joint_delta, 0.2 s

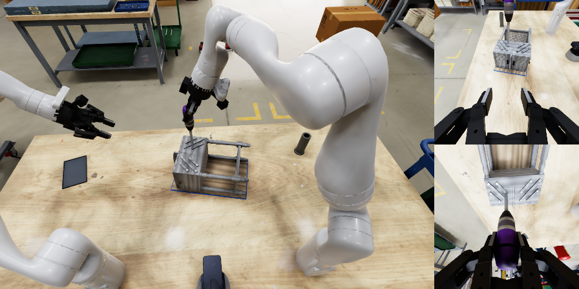R joints 69 26 52 83 -42 70 -116, 463 51 326, 10 38 -92, -97 26 1, 33. L joints -71 67 -89 91 17 74 79, 471 347 264, 0 -78 -62, -100 0 0, 50. Camera -84 -5 821, 63 -4 -77, -7 -100 0

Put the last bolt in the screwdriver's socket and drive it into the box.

R501500499504500497502489
